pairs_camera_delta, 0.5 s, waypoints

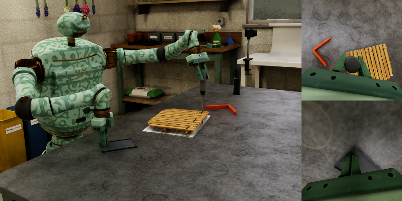R -194 179 1414, 4 96 26, 32 -26 91, 5. L 263 -114 1664, 31 95 -7, -75 20 -63, 34. Base. Camera 1314, -4 -96 -26

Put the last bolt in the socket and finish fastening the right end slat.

R: position x=+0 y=+0 z=+0 rotation rx=+0.0 ry=+0.0 rz=-0.1 grip=+3 | L: position x=-1 y=-9 z=-2 rotation rx=-0.1 ry=+0.0 rz=-0.1 grip=-10 | base forward=+0 left=+0 turn_left=+0.0
